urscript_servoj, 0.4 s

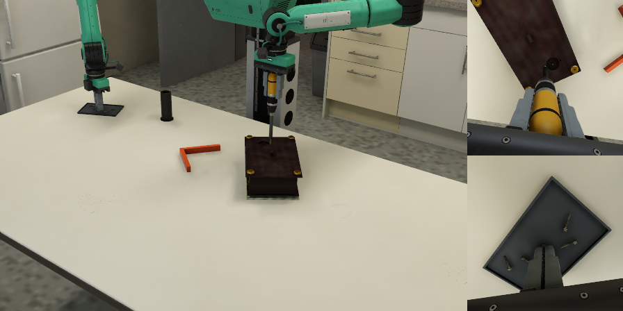R joints 81 59 -125 103 -108 49 -114, 474 -374 15, -1 0 -100, 24 97 0, 2. L joints 72 76 -81 123 82 -85 47, 452 378 242, 1 0 -100, 0 -100 0, 30. Torso joints 717. Base. Camera 1821 1258 860, -71 -53 -45, -60 80 1
servoj([1.4053, 1.0228, -2.1849, 1.7938, -1.8815, 0.8638, -1.9890]) # right
rq_move(251) # right
servoj([1.2647, 1.3278, -1.4177, 2.1440, 1.4295, -1.4851, 0.8213]) # left
rq_move(185) # left
set_torso([0.717])
set_base([0.000, 0.000, 0.0000])

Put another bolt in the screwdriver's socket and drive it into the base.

servoj([1.4045, 1.0230, -2.1852, 1.7937, -1.8829, 0.8622, -1.9884]) # right
rq_move(255) # right
servoj([1.2686, 1.3335, -1.4113, 2.1511, 1.4440, -1.4932, 0.8203]) # left
rq_move(209) # left
set_base([0.000, 0.000, -0.0001])
